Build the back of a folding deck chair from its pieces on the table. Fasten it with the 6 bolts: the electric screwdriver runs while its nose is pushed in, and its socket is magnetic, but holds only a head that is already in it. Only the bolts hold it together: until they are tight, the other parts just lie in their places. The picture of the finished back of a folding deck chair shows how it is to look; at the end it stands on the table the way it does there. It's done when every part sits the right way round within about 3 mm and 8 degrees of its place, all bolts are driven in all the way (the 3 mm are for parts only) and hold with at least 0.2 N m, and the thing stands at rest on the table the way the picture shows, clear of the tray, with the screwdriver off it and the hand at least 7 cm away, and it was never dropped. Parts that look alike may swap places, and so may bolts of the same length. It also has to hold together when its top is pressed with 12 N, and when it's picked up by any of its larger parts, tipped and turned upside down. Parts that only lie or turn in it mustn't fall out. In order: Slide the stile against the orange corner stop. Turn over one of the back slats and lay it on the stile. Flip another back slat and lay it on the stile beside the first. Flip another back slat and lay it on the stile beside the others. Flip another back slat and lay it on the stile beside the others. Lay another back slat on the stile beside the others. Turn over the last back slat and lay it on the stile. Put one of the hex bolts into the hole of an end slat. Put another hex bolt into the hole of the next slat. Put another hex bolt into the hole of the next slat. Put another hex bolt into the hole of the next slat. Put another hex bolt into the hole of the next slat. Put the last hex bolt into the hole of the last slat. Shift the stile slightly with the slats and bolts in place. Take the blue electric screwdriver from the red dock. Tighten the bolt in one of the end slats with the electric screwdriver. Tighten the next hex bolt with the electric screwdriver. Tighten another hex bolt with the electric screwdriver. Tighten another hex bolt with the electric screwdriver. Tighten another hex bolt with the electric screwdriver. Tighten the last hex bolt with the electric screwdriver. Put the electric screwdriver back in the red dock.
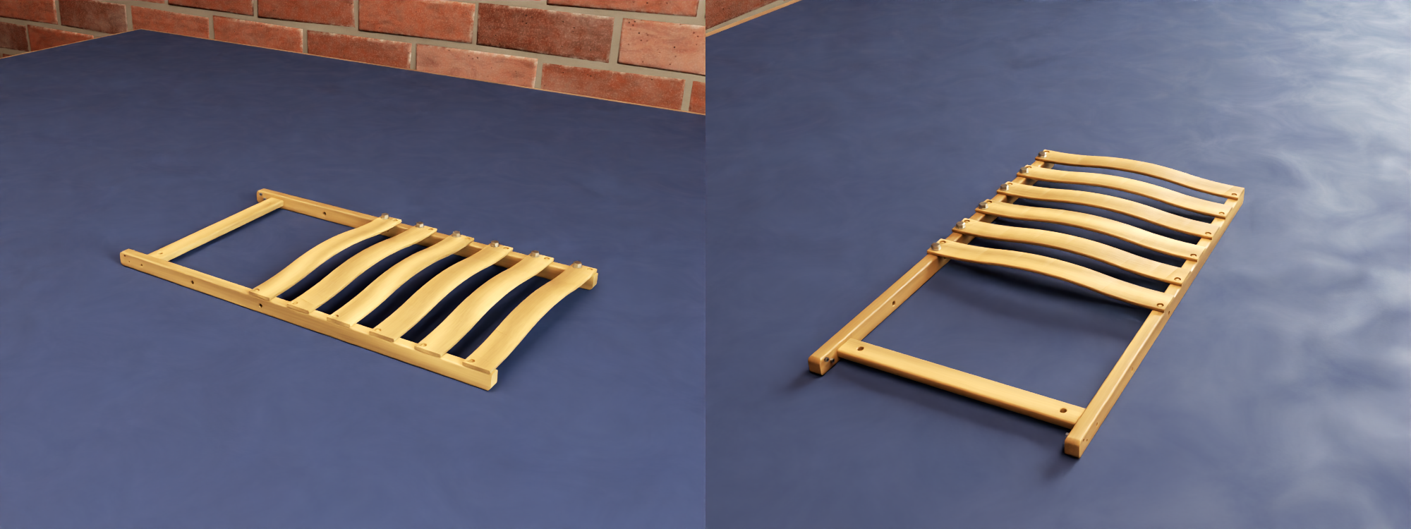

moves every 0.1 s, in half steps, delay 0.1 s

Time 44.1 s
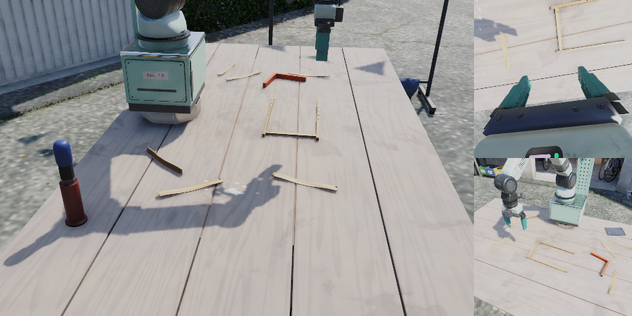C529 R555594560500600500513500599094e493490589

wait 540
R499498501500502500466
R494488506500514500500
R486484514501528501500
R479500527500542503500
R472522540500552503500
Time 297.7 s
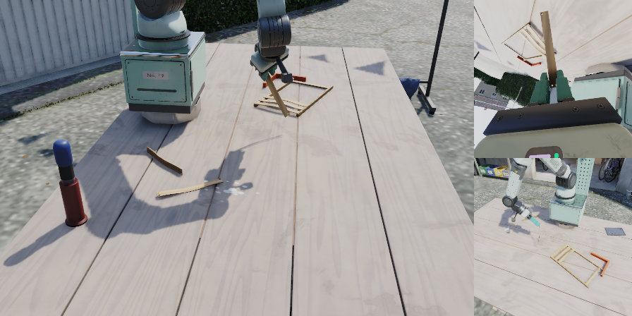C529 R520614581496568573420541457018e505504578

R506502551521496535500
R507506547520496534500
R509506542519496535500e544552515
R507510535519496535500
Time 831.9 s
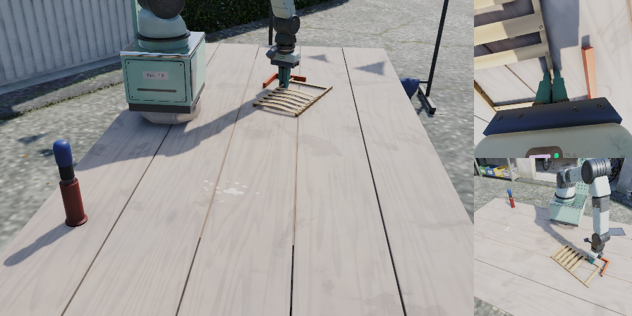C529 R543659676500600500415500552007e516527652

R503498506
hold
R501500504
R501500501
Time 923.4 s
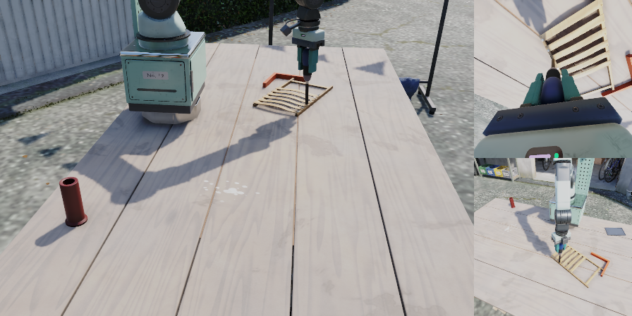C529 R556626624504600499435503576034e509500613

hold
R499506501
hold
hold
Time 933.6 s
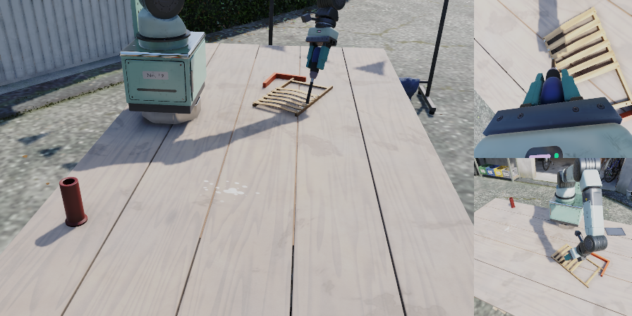C529 R564629638476587456431517570034e520525642

R500484497513500493500
R499480490520502489500
R496478484527502484500
R493476482530500481500
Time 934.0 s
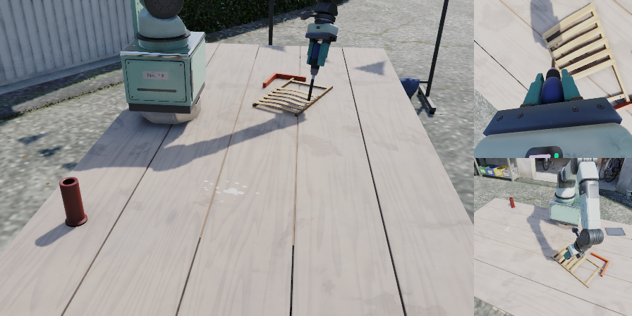C529 R564626637482592466433514573034e518519638

R491476480531500480500
R490480484531500480500
R491486486527500482500
R494492489524500484500
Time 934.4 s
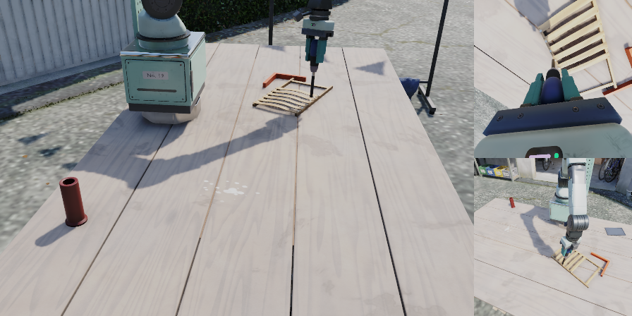C529 R562622633496599487434507575034e512505626

R497498492517500489500
R497500494513500493500
R499502499507500496500
R500500497
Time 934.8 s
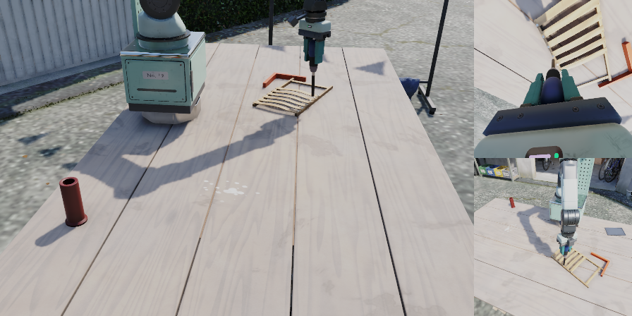C529 R562621632503600499434503575034e509501618

hold
hold
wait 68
R494504497499500501500
R489510494
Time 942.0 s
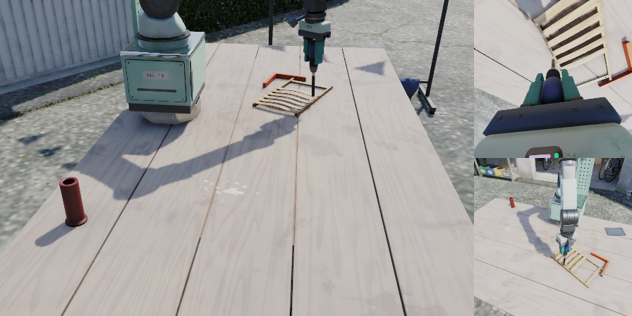C529 R562622632504600499435503576034e509501617

R490514496
R497516497
R500516500
R500516500
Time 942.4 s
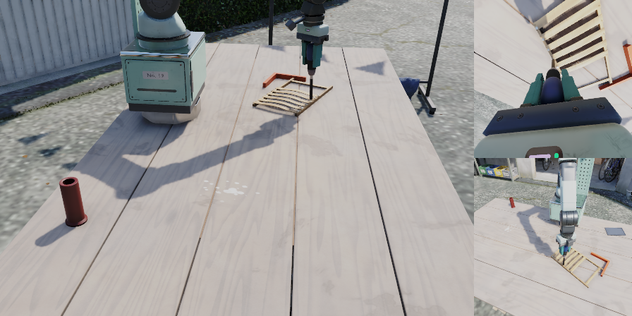C529 R560624631503600499435503576034e510502617

hold
hold
R499506501
hold
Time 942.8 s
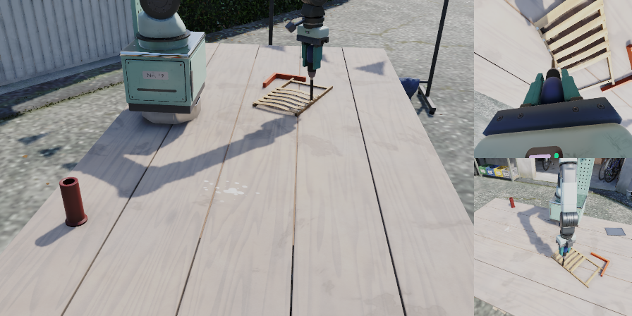C529 R560626630504600497435504576034e510502618

R497506503
hold
hold
hold
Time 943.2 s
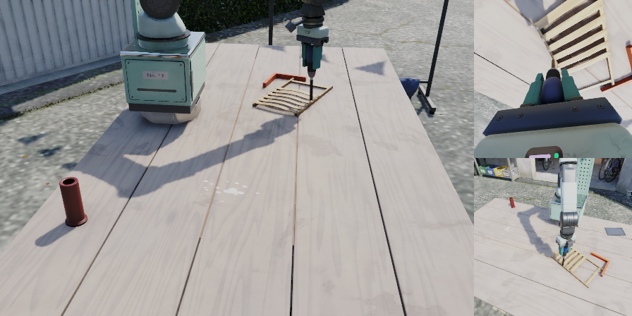C529 R560625630503600497435504576034e510502618

hold
R497506503
hold
R497508503
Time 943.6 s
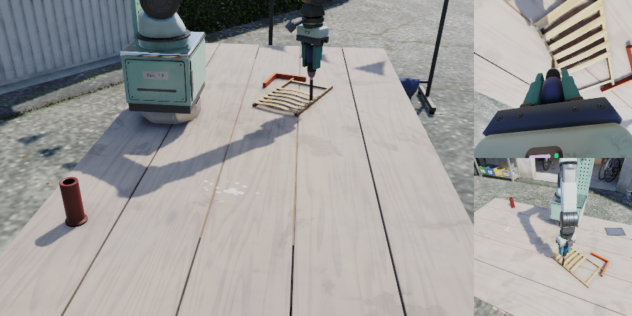C529 R560625630503600497435504576034e510502618

hold
R500504500501500501500
R500504500
hold
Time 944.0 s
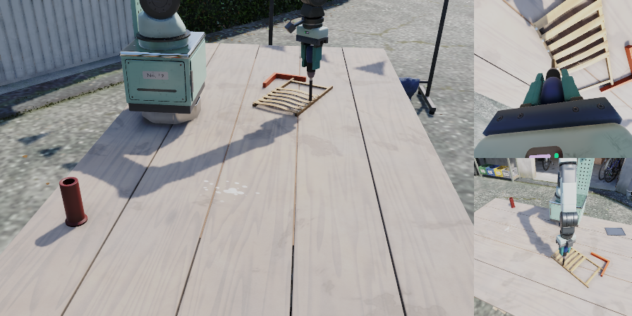C529 R560626631503600498435503575034e510502618

R497506500
R497506500
hold
R499506501
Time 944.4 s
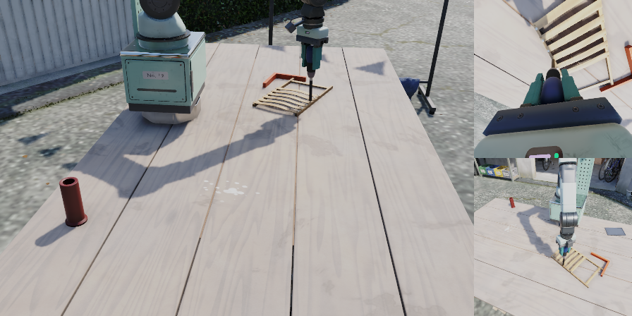C529 R560626631503600498435503576034e510502617

hold
R499508501
hold
hold
